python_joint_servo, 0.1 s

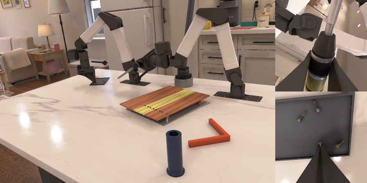R joints -65 13 115 52 90 -13, 162 -547 16, 0 0 -100, 79 61 0, 2. L joints 67 14 136 -57 43 -71, 159 -176 150, -40 -91 -4, 33 -19 93, 31. Camera 1110 585 411, -73 -60 -32, -61 79 -10
right.servo_j([-1.143, 0.223, 2.004, 0.912, 1.571, -0.229])
right.gripper.move(0.002)
left.servo_j([1.168, 0.244, 2.378, -0.988, 0.755, -1.234])
left.gripper.move(0.031)

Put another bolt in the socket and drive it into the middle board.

right.servo_j([-1.142, 0.218, 1.988, 0.937, 1.569, -0.228])
right.gripper.move(0.000)
left.gripper.move(0.026)
